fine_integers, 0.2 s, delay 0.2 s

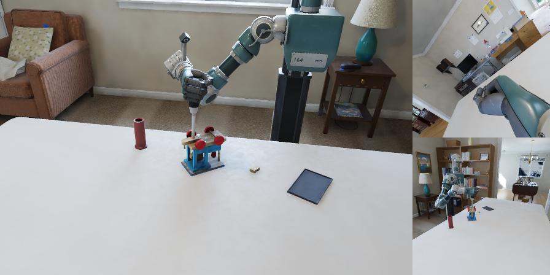R 530 -295 304, 35 93 -13, 94 -35 1, 0, tips 34 65 102, 20 41 65, 5 39 66, -10 34 65, -21 30 63. Base. Camera 1397 -190 662, -85 -13 -51, -15 99 1
53021,-29497,30387,-15764,-11091,-13936,0,3424,6521,10174,2045,4116,6500,541,3944,6600,-950,3428,6523,-2128,2985,6272,0,0,0

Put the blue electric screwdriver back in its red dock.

53073,-29419,30094,-15611,-11001,-14021,0,3408,6651,10107,2046,4612,5498,532,4449,5501,-1143,4134,4624,-2332,4104,4790,-3,-1,1
